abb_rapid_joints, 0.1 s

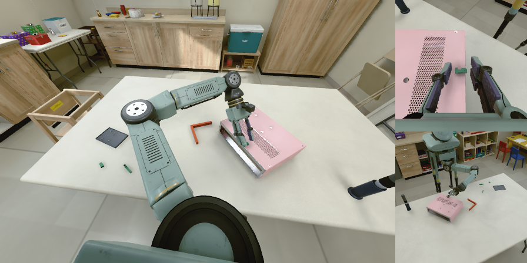R joints -44 93 87 99 42 91 87, 606 -149 134, -57 -41 -72, -59 81 1, 40. Torso joints 612. Base. Camera 234 11 578, 65 9 -75, 13 -99 0
MoveAbsJ [-44.0,93.3,86.9,98.7,42.2,91.3,87.3], vmax, fine, tool0;
g_MoveTo 39.6;
Set_torso [611.8];
Set_base [0.0,0.0,0.0];

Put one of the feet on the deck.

MoveAbsJ [-44.3,100.6,86.0,106.4,49.6,86.6,81.4], vmax, fine, tool0;
g_MoveTo 43.3;
